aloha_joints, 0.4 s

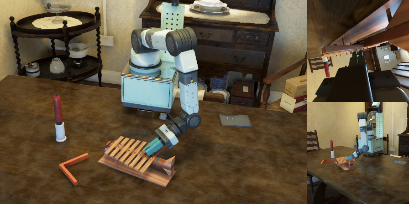R joints -35 64 6 109 -89 66 -4, 446 91 80, 55 -67 -49, 79 61 5, 6. Camera 1684 339 1072, -84 -16 -51, -21 98 4
[-0.614, 1.120, 0.102, 1.901, -1.547, 1.151, -0.078, 0.06]

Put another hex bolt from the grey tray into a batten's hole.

[-0.598, 1.134, 0.122, 1.832, -1.436, 1.185, -0.119, 0.00]
